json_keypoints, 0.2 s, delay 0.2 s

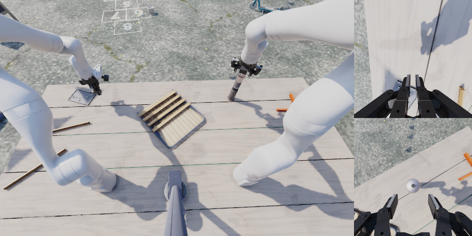R 512 -362 253, 36 -21 -91, -51 -86 0, 63. L 556 439 93, 6 2 -100, -99 -13 -6, 10. Camera -92 -3 811, 52 -2 -85, -4 -100 0
{"right": {"points": [468.8, -336.8, 362.0, 533.2, -326.6, 253.2, 491.4, -397.8, 253.1]}, "left": {"points": [548.7, 436.8, 212.3, 541.1, 436.9, 91.6, 570.9, 440.9, 93.5]}}

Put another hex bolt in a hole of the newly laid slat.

{"right": {"points": [468.8, -336.8, 362.1, 533.2, -326.6, 253.2, 491.4, -397.8, 253.2]}, "left": {"points": [568.8, 522.1, 191.2, 566.6, 524.9, 70.3, 596.6, 522.5, 73.5]}}
